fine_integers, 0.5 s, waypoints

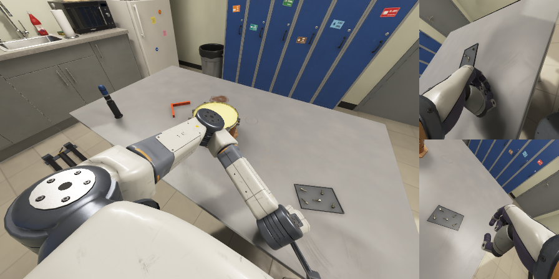R 471 -338 264, 1 -1 -100, 97 26 1, 11, tips 17 29 107, 17 66 108, 7 43 74, -10 40 66, -21 39 60. L 328 -127 0, 0 0 -100, -78 62 0, 2, tips 18 -34 107, 18 -57 108, 7 -44 68, -10 -41 61, -21 -40 55. Base. Head 32 48. Camera 117 42 556, 57 36 -74, 54 -84 0
47070,-33796,26363,19075,24768,-43,1079,1731,2856,10653,1736,6566,10814,655,4303,7376,-973,3995,6584,-2104,3899,5953,32776,-12698,-39,13674,-28280,-46,152,1784,-3363,10651,1840,-5673,10841,672,-4358,6835,-1030,-4097,6056,-2141,-4032,5509,0,0,0,5657,8312

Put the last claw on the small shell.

47075,-33804,26366,19075,24761,-47,1085,1731,2829,10636,1746,6527,10806,654,4323,7359,-982,4018,6535,-2077,3896,5952,33963,-11577,7452,14558,-27844,-6,0,1684,-3563,10551,1947,-5353,10706,669,-4361,6828,-1049,-4112,6036,-2094,-4031,5498,-3,23,0,5652,8311
